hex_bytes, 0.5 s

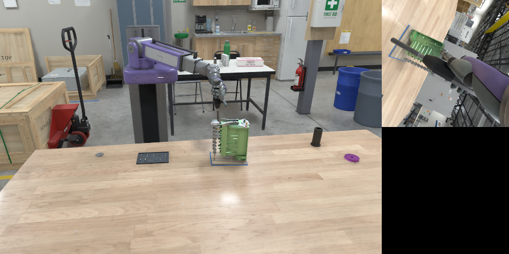R 95 414 1226, -57 34 -75, 80 1 -60, 0, tips 65 96 79, 22 49 91, 5 39 87, -11 36 82, -28 44 78. Base. Camera 659, -1 42 91, 100 1 0

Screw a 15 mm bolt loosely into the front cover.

737571CDEA7480488AFFF800800800800800800800800800800800800800800800800800800
